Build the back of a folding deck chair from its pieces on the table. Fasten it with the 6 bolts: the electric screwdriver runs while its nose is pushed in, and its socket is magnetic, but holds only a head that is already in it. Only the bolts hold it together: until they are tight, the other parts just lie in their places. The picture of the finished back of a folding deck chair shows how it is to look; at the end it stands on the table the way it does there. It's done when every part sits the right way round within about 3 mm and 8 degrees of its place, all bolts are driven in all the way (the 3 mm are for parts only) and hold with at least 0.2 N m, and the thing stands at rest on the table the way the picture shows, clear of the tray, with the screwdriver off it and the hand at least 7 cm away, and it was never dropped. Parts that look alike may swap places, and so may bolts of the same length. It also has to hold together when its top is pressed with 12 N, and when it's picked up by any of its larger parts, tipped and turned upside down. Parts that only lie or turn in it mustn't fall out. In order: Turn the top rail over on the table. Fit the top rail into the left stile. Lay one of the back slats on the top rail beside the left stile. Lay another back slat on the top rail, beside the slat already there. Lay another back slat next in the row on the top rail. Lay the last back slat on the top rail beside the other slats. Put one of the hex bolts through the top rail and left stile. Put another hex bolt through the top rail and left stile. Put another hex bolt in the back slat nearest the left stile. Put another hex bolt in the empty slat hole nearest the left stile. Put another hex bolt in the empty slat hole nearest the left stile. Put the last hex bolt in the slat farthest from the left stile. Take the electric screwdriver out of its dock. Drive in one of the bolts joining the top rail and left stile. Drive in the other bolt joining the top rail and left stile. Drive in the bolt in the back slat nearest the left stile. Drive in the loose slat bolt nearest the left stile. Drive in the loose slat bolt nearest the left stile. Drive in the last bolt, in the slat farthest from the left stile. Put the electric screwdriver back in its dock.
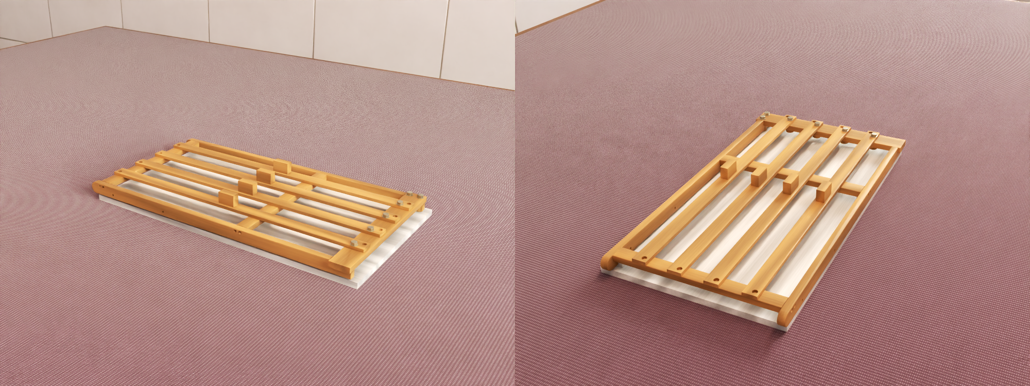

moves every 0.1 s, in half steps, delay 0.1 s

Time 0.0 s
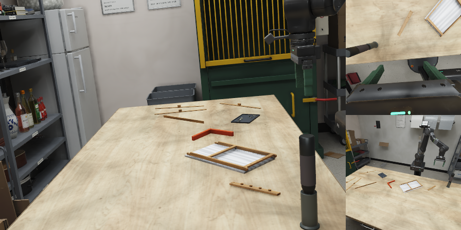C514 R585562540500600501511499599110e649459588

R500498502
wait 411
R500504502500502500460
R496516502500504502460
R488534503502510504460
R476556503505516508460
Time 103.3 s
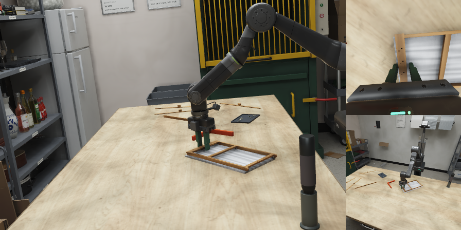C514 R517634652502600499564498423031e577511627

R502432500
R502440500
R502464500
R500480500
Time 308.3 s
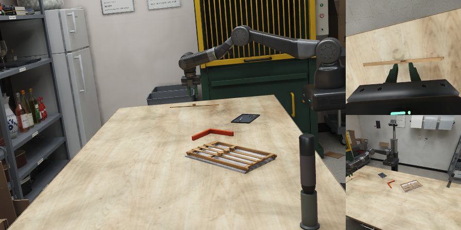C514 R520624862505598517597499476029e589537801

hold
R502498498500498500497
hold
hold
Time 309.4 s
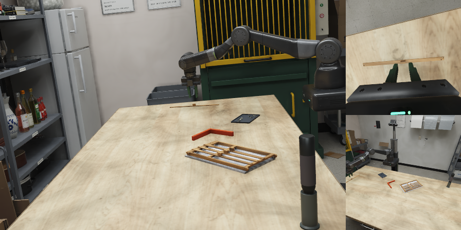C514 R520624862505599516597499477029e589537801

hold
R502498498
hold
R502498498500500500504
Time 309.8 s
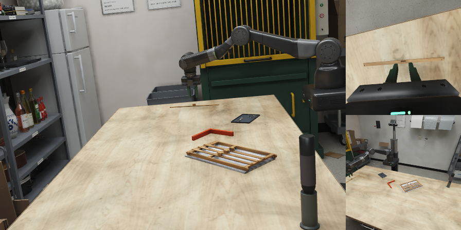C514 R520624862504599516597499477033e589536802

R502496498500500500497
hold
R502498498
hold
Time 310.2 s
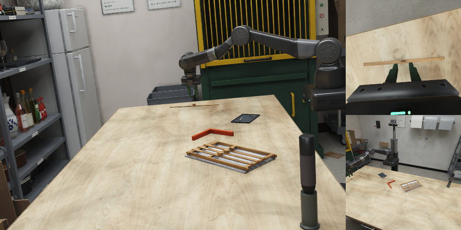C514 R520624862505599516597499477030e589536802

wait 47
R502502498500500500497
R502512498
R502526500
R500542500502502502500
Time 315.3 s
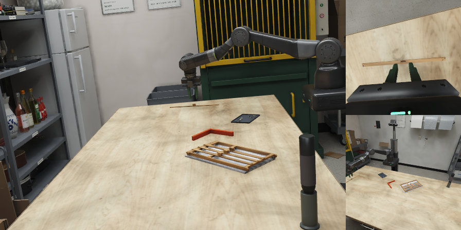C514 R520626862505599516597499477030e589537802

R500546500
R500530498
R502514498
R502506498
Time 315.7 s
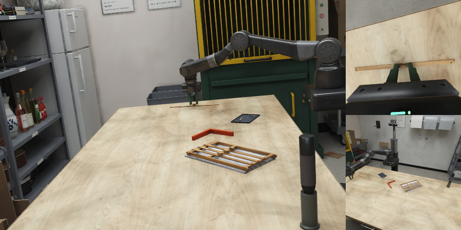C514 R520634862504598517597500476027e588543802

R502504498500500500503
hold
hold
R502496498500500500497
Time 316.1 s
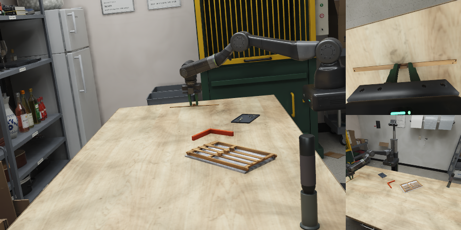C514 R520635862504599517597500476030e588544802

R502498498500500500497
hold
R502498498
R502496498500500502497
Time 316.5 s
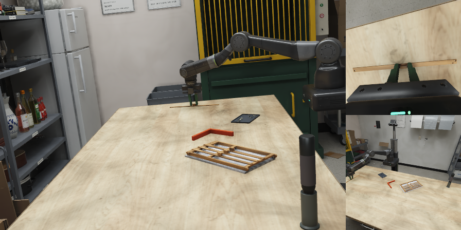C514 R520636862505599517597500476024e588544802

R502496498500500502497
R502498498500500500500
R502498498
R502498498500500500497
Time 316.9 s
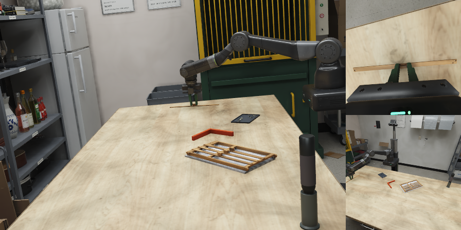C514 R520636862504599516597500476024e588544802

R502496498500500500497
hold
hold
R502498498500500500497
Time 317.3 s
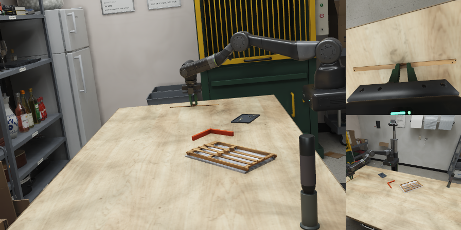C514 R520635862504599516597500476018e588544802

hold
R502498500500500500497
hold
R502498498502500502497
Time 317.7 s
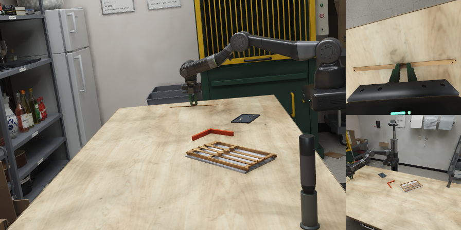C514 R520635862504599516597500476017e588544802

hold
R502498498500500500500
R502498498500500500507
R502498498500500500500
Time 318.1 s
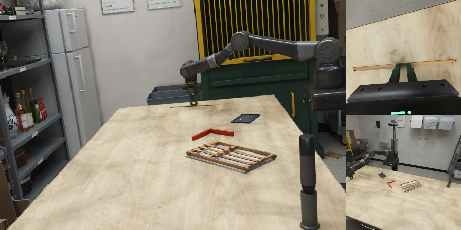C514 R520635862504599517597500476017e588544802

hold
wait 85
R502496500
R502484500
R504468498
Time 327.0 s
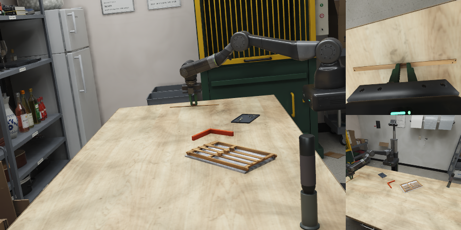C514 R520634862504599517597500476017e588543802

R502444498
R502430498
R502442498
R502464498
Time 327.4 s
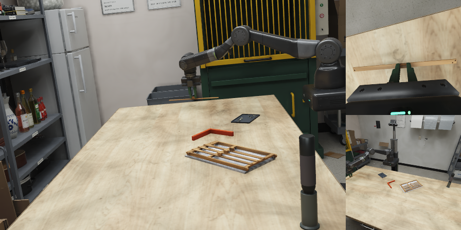C514 R520623862504599517597500476017e589536802

R502480498
R502488498
R504494498
hold
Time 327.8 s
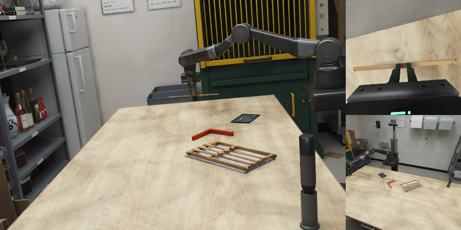C514 R520619862504599517597500476017e590534801

R502496498
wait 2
B500502500
B500507500
B500515500
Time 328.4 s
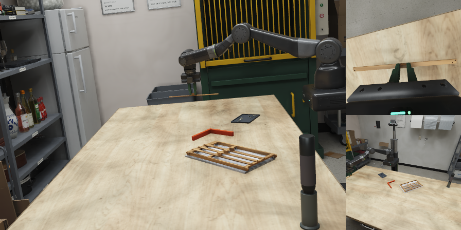C514 R520619862504599516597500476017e590533800

B499524500
B499531500
B499538500
B500545500
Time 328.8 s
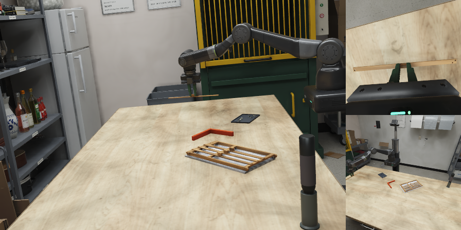C514 R519619852504599517597500476017e589533791

B500551500
B499556501
B498560501
B499563500
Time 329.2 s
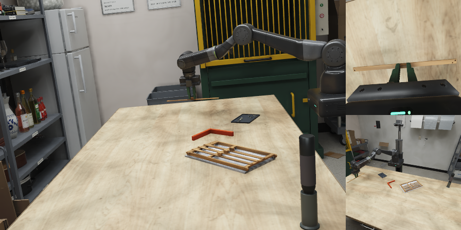C514 R517619827504599517597500476017e586533762

B499566500
B499569500
B499570501
B499570501
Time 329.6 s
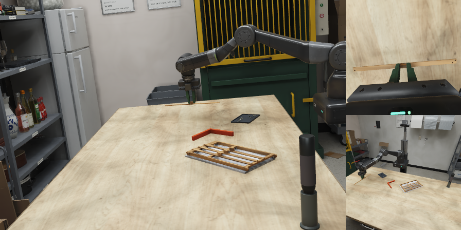C514 R514619801504599517597500476017e584533740

B499569500
B499567500
B499564500
B499560500
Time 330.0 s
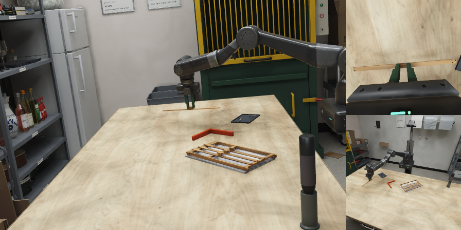C514 R511619767504599517597500476017e581533702

B499556500
B499550501
B499544501
B499538500
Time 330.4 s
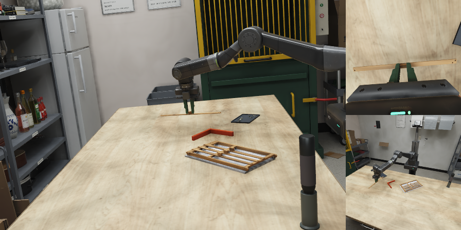C514 R509619745504599517597500476017e579533684

B499532500
B500524500
B500516500
B500508500
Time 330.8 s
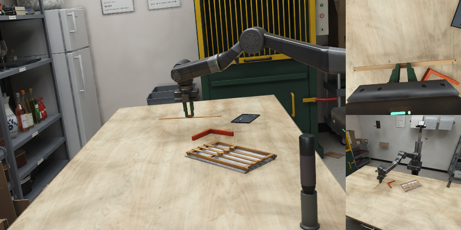C514 R508619730504598517597500477017e578533670

hold
hold
hold
hold
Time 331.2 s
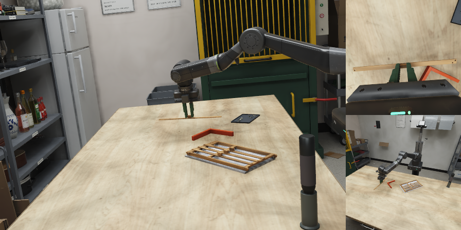C514 R508619729504599517597500477017e578533668

hold
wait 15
R505498489500494500500
R512496479498486498500
R517496466496476498500
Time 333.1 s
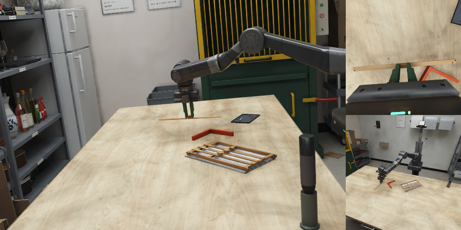C514 R508619728504599517598500478017e578532668

R519498456496468496500
R523496449496464496500
R523496447494464497500
R523498447494464499500
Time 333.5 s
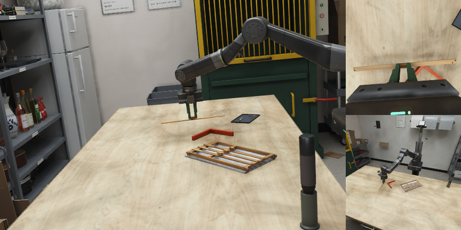C514 R513619718502599514600497505017e581519663

R523500449496464498500
R523500449496464498500
R521500452496464498500
R521500454496464498500
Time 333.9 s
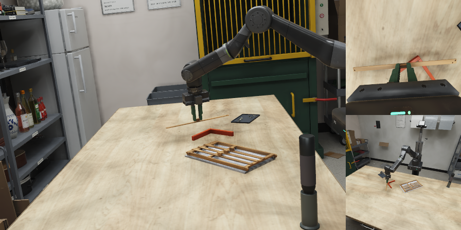C514 R517619707500599510595497532017e584511658

R521500452496464498500
R523500449496464498500
R523498449496464498500
R523498451496464500500
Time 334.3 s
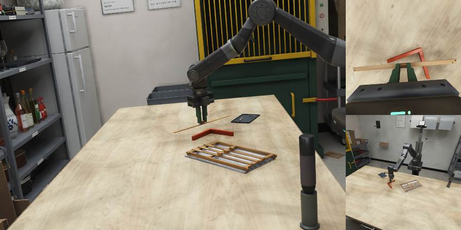C514 R521620698498600508584497554017e586506654

R523498449496464500500
R523498449498464500500
R523496451498464500500
R523496451496464500500
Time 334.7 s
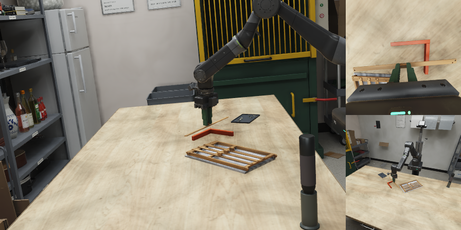C514 R526620687496600505565499576017e588500650

R523498451496464500500
R521498452498462502500
R523498449498462502500
R523498449498464502500
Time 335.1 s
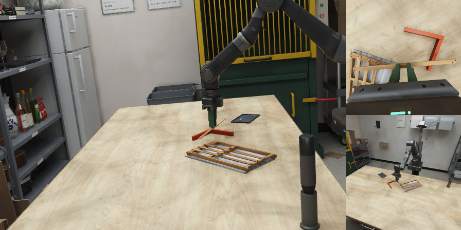C514 R531620676494600501541501591017e591495645

R521498450498464502500
R523498451496464502500
R525498451496464502500
R523500451498464504500
